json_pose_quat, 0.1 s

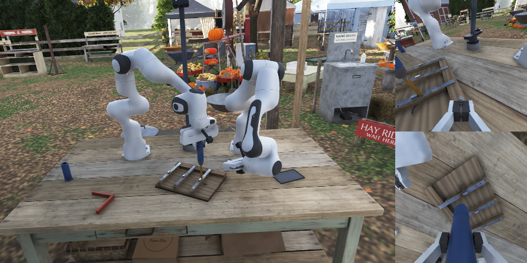R 446 68 228, 1 1 -100, 50 -87 0, 32. L 422 227 117, -74 -62 -25, -60 78 -15, 2. Camera 1645 69 798, -93 -1 -38, 1 100 -5
{"right": {"position": [0.446, 0.068, 0.228], "rotation": [0.003, -0.966, -0.257, -0.006], "gripper": 0.032}, "left": {"position": [0.422, 0.227, 0.117], "rotation": [0.556, 0.211, -0.763, 0.254], "gripper": 0.002}}

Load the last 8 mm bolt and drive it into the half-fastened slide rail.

{"right": {"rotation": [0.002, -0.966, -0.257, -0.005], "gripper": 0.000}, "left": {"position": [0.425, 0.205, 0.122], "rotation": [0.595, 0.260, -0.727, 0.223], "gripper": 0.000}}
